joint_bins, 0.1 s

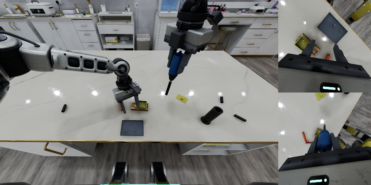R joints 120 36 -101 103 -65 92 -59, 410 -130 1052, 0 0 -100, -83 -55 0, 37. L joints 95 24 -111 97 -69 68 -86, 374 41 839, -27 -15 -95, -47 88 0, 62. Torso joints 365. Base. Head 0 48. Camera 119 0 1236, 67 0 -74, 0 -100 0

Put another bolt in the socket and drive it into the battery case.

128 128 128 128 128 128 128 64 129 125 128 131 124 131 120 143 128 128 128 128 128 128
